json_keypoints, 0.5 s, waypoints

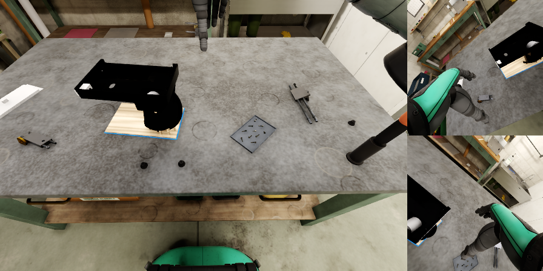R 581 -8 314, 0 0 -100, 100 0 0, 96, tips 15 -12 123, 21 106 124, 4 106 125, -13 107 122, -28 104 102. L 409 439 337, -1 0 -100, -100 1 1, 96, tips 15 11 123, 24 -103 125, 6 -105 126, -10 -40 66, -21 -39 60. Base. Camera 155 -1 485, 61 -1 -80, -1 -100 0
{"right": {"points": [581.4, -7.6, 433.6, 523.2, -7.6, 313.7, 639.2, -7.5, 313.5], "thumb": [15.0, -11.9, 123.1], "index": [21.1, 105.6, 124.2], "middle": [3.9, 106.2, 125.3], "ring": [-12.5, 106.7, 121.6], "little": [-28.2, 104.3, 102.2]}, "left": {"points": [409.6, 439.0, 456.8, 351.0, 439.4, 337.1, 467.0, 438.8, 336.5], "thumb": [15.1, 10.6, 123.4], "index": [24.0, -103.3, 125.1], "middle": [5.9, -105.1, 125.5], "ring": [-10.0, -40.0, 66.3], "little": [-21.0, -39.2, 59.7]}, "base": [0.0, 0.0, 0.000]}

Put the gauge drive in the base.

{"right": {"points": [581.6, -7.3, 433.5, 523.4, -7.3, 313.5, 639.4, -7.2, 313.4]}, "left": {"points": [451.3, 467.1, 376.3, 409.9, 475.8, 259.2, 476.1, 468.6, 254.2], "thumb": [16.1, -21.4, 126.1], "index": [23.2, -81.8, 126.8], "middle": [5.8, -86.7, 124.8], "ring": [-9.9, -39.8, 61.1], "little": [-20.1, -40.3, 54.9]}, "base": [0.0, 0.1, 0.000]}
